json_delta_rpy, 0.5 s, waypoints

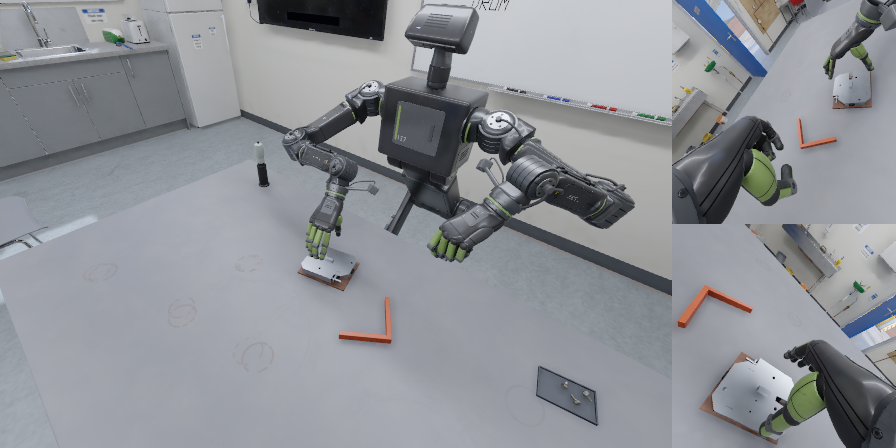R 493 -19 102, 3 1 -100, 97 24 3, 96, tips 15 -12 123, 21 103 125, 4 106 125, -13 104 122, -28 98 106. L 461 304 243, -1 -1 -100, -82 57 0, 12, tips 17 -28 107, 17 -67 108, 6 -43 74, -10 -40 66, -21 -39 59. Base. Camera 993 422 714, -60 -50 -63, -65 76 2

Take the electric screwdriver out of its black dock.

{"right": {"position": {"x": 1.5, "y": -6.5, "z": -1.6}, "rotation": {"roll": 1.2, "pitch": 0.3, "yaw": -0.5}, "thumb": {"thumb_x": 0.0, "thumb_y": -0.7, "thumb_z": -0.3}, "index": {"index_x": -0.2, "index_y": 2.3, "index_z": -0.6}, "middle": {"middle_x": -0.2, "middle_y": -0.3, "middle_z": 0.0}, "ring": {"ring_x": -0.3, "ring_y": 3.5, "ring_z": -0.4}, "little": {"little_x": 0.5, "little_y": 6.8, "little_z": -3.5}}, "left": {"position": {"x": 0.1, "y": 0.1, "z": 0.0}, "rotation": {"roll": 0.1, "pitch": 0.0, "yaw": 0.0}, "thumb": {"thumb_x": -0.2, "thumb_y": 0.5, "thumb_z": 0.2}, "index": {"index_x": 0.6, "index_y": 0.3, "index_z": 0.0}, "middle": {"middle_x": 0.0, "middle_y": 0.0, "middle_z": 0.1}, "ring": {"ring_x": 0.0, "ring_y": 0.0, "ring_z": 0.1}, "little": {"little_x": 0.1, "little_y": 0.0, "little_z": 0.0}}, "base": {"forward": 0.0, "left": -0.2, "turn_left": 0.0}}
